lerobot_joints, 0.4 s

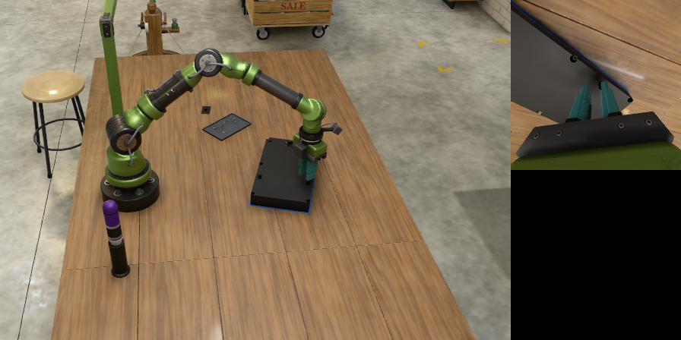R joints -13 49 -32 74 5 76 107, 521 -49 835, 0 1 -100, 50 -87 0, 22. Camera 143 -1389 1902, 13 78 -61, 99 -14 3
{"j1.pos": -13.3, "j2.pos": 48.6, "j3.pos": -32.1, "j4.pos": 74.1, "j5.pos": 5.3, "j6.pos": 76.3, "j7.pos": 107.4, "grip.pos": 23}

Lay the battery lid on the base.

{"j1.pos": -24.4, "j2.pos": 40.4, "j3.pos": -32.2, "j4.pos": 84.6, "j5.pos": 3.2, "j6.pos": 73.0, "j7.pos": 110.5, "grip.pos": 32}
